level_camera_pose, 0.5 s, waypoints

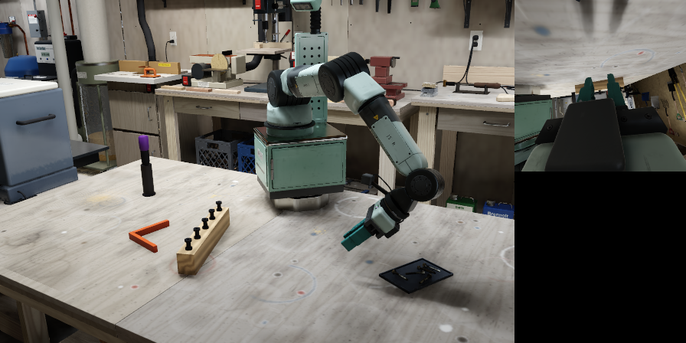R 203 539 1107, -69 69 22, -30 0 -95, 27. Camera 627, -1 31 95, 100 3 0
R551635527431569522470500405027

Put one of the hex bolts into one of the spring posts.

R595642521444583506489500401027
